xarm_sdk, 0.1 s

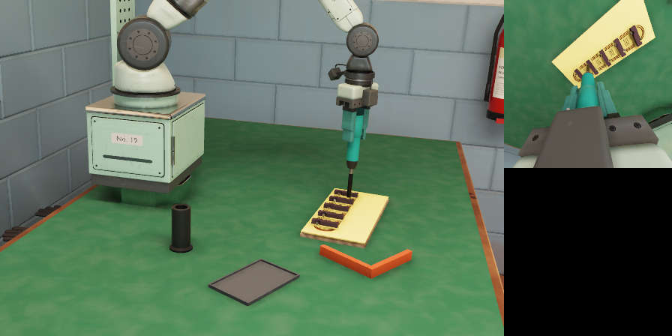R 486 65 184, 0 0 -100, -55 -83 0, 34. Camera 577 -1385 552, -21 93 -31, 97 24 4
arm.set_servo_cartesian([486.2, 64.5, 184.5, -179.9, -0.1, -33.4])
arm.set_gripper_position(307)

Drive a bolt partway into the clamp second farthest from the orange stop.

arm.set_servo_cartesian([486.2, 64.5, 182.4, -179.9, -0.1, -33.4])
arm.set_gripper_position(3)
